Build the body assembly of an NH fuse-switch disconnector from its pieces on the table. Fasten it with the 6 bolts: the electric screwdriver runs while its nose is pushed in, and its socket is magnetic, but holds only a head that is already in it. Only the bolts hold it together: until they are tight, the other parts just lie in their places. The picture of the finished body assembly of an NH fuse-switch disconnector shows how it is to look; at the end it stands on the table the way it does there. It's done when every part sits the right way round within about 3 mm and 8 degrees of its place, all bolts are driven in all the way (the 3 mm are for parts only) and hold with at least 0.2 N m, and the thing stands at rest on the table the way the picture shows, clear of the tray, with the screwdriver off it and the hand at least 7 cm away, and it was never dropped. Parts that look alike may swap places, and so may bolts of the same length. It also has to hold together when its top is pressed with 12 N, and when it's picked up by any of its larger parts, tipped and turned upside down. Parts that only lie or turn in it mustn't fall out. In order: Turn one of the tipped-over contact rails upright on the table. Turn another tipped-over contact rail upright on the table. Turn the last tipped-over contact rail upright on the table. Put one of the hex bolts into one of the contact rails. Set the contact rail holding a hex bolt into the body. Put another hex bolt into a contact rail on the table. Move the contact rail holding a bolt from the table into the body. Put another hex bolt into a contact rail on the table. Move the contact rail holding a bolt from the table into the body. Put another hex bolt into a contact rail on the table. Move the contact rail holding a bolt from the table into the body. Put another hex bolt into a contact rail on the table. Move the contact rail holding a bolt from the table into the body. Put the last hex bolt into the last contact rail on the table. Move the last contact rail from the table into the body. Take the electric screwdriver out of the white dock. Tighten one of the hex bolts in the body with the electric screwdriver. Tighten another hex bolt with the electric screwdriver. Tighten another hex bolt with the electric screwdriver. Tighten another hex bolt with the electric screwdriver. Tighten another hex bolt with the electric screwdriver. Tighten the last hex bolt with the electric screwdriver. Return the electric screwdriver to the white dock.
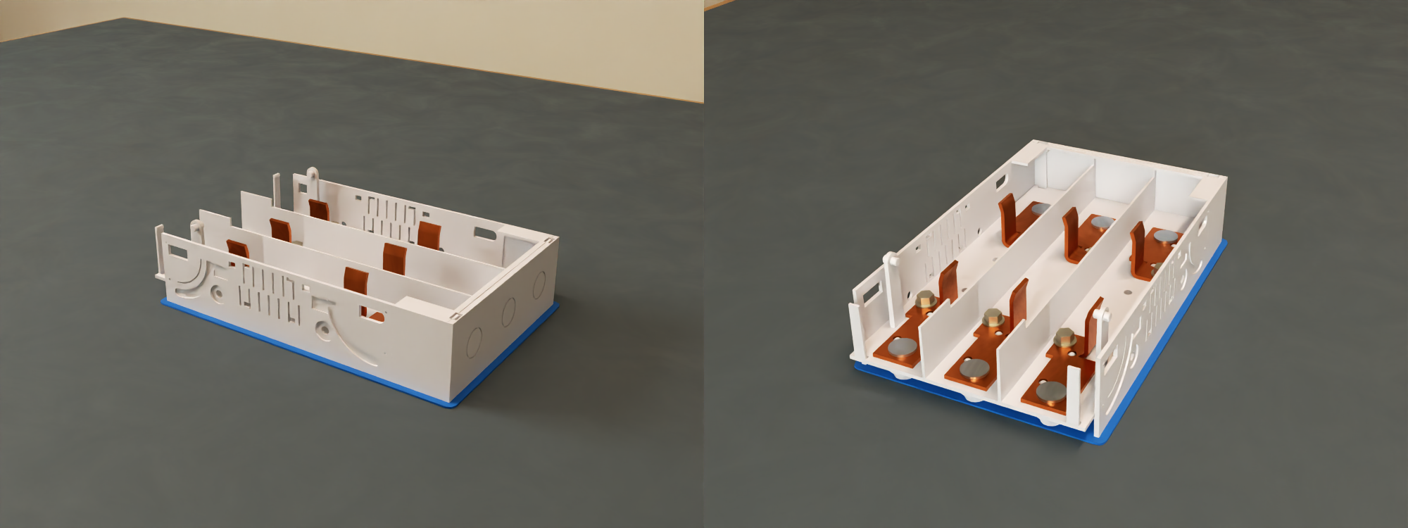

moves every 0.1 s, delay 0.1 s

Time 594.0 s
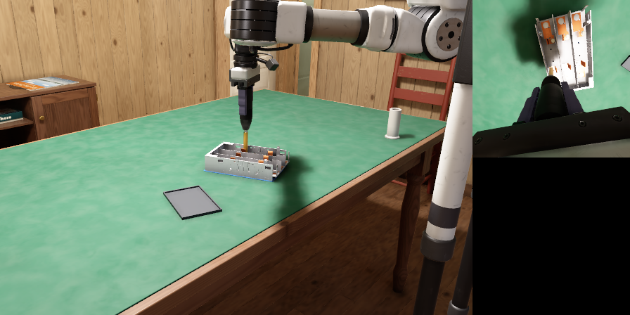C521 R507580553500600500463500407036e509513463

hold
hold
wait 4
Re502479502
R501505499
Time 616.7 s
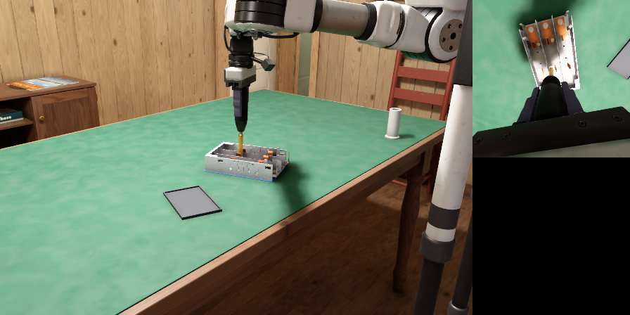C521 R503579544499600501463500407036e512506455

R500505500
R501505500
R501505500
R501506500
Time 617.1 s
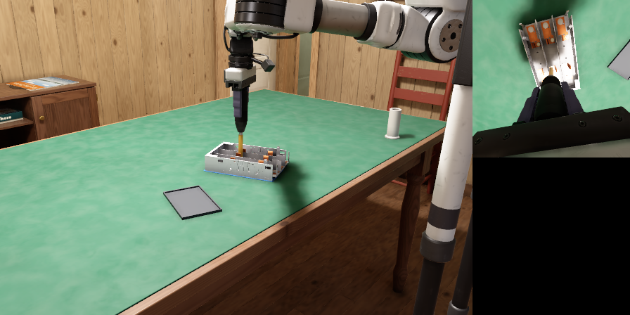C521 R503579544499600501463500407036e512506455

R500506500
hold
R500506500
R501506500
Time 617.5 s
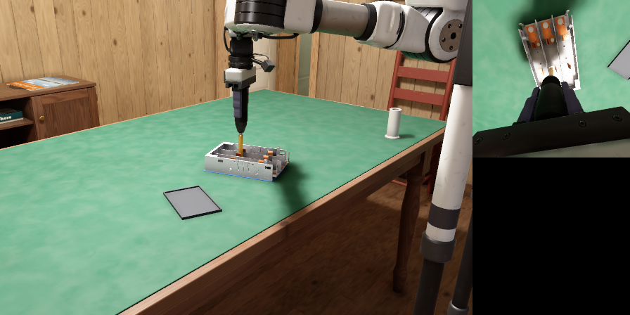C521 R503580544499600501463500407036e512506455

R501506500
hold
R500507500
hold
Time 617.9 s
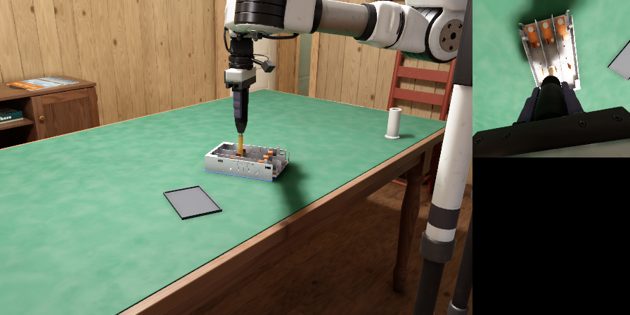C521 R503580544499600501463500407036e512506455

hold
hold
hold
hold
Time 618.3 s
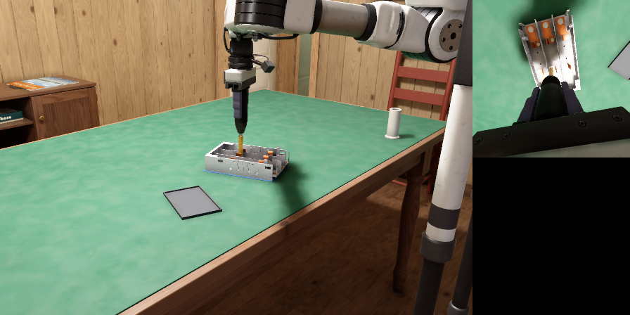C521 R503580544499600501463500407036e512507455

R501506500
R501507500
hold
hold
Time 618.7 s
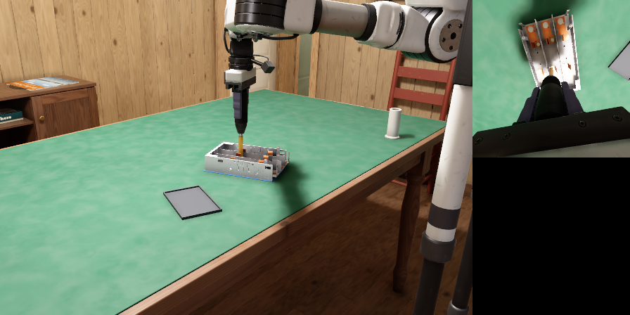C521 R503580544499600501463500407036e512507455

hold
hold
hold
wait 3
Re500492502
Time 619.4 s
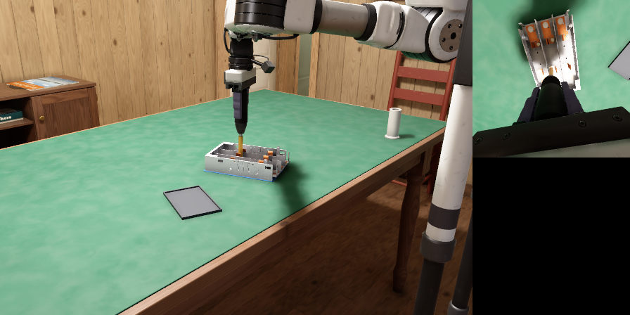C521 R503580544499600501463500407036e512507455

R501506500
R500503500
R500500500
R500496500
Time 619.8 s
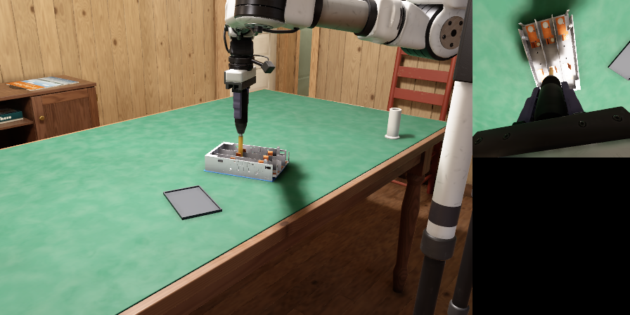C521 R503580544499600501463500407036e512504456

R500494500
R500493500
R500491500
R500494500
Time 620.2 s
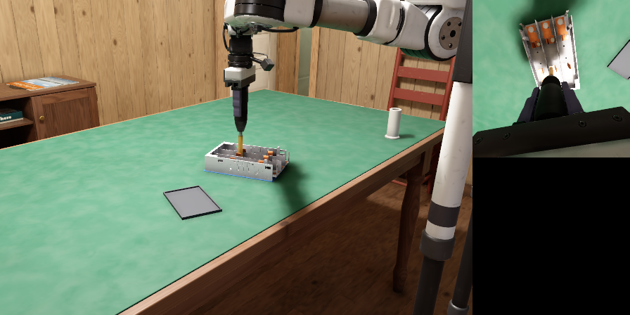C521 R503578544500600501463500407036e512503455

hold
R500499500
hold
hold
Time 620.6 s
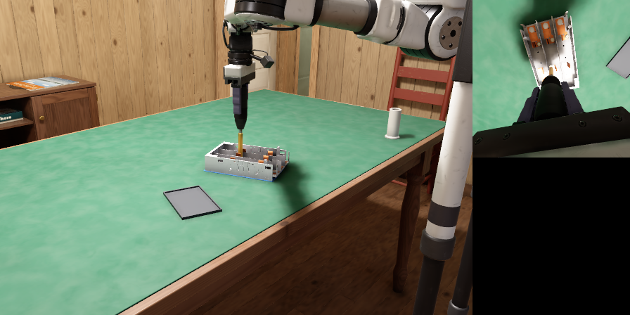C521 R503577544500600501463500407036e512502455

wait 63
R500495500
R500488500
R499481496
R496478490
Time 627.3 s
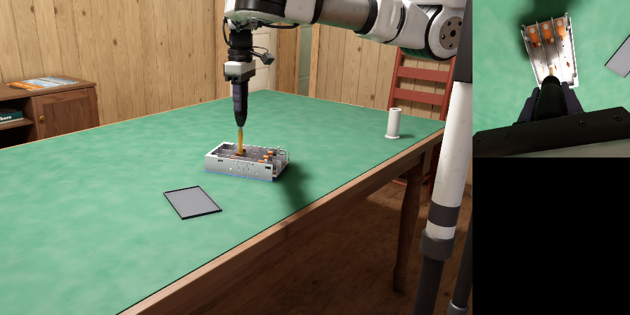C521 R503574544500600500463500407036e512501455

R493483483
R491493477
R492501478
R495505487
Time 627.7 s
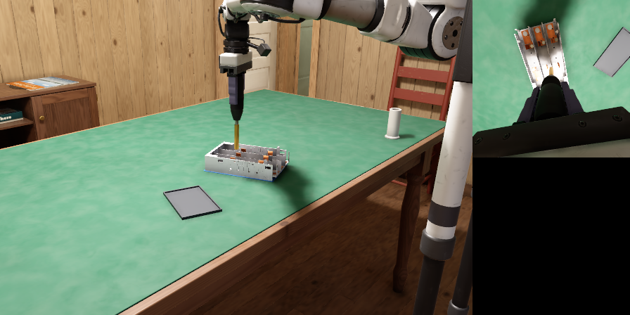C521 R500569536500600501463501407036e515498449

R498505496
R500503499
hold
hold
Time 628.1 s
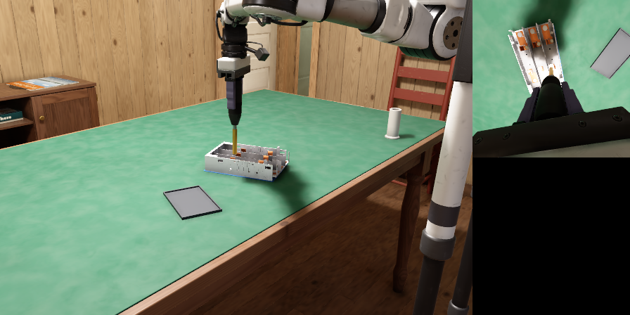C521 R499571534500600500463500407036e516499446

hold
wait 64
R500500500
R500505501
R501509501
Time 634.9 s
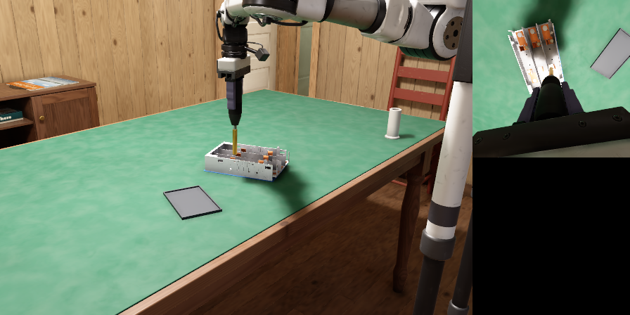C521 R499572534500600501463500407036e516499446

R501509502
R501506502
hold
hold
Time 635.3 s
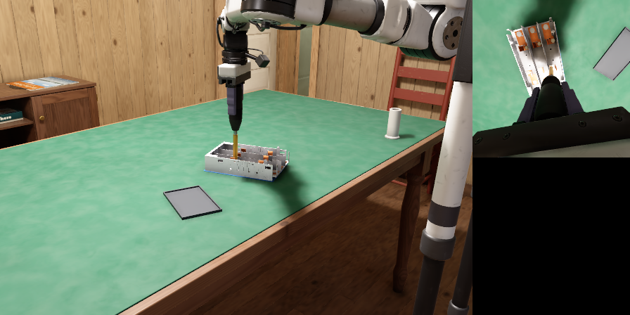C521 R500576535500600501463500407036e515501447

hold
hold
R500499500
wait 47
R500501500
R500504499
R500506499
R500506500
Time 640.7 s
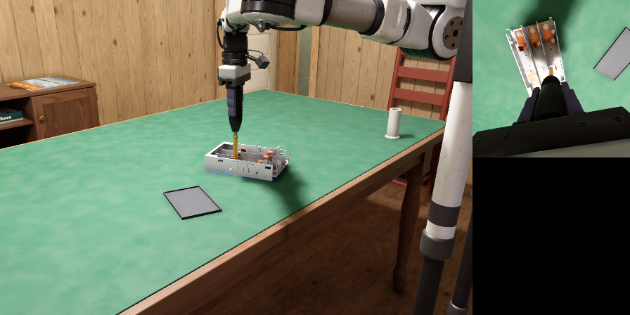C521 R500577534500600501463500407036e515502447

R500506500
R500504500
R500504500
R500505500
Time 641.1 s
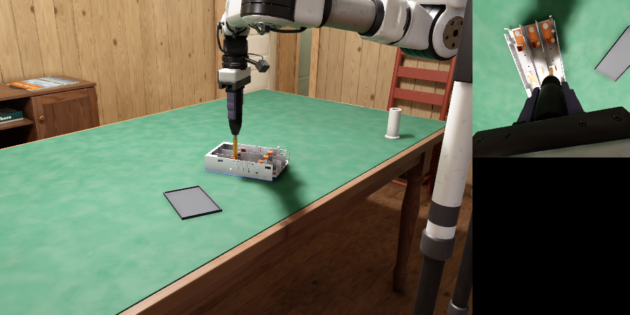C521 R499578534499600501463500407036e515503447

R500505500
R501505500
R501505500
R500505500
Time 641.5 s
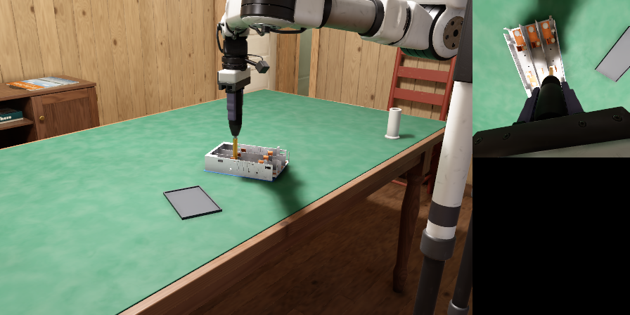C521 R499579534500600501463500407036e514503447

R500505500
R500506500
hold
hold
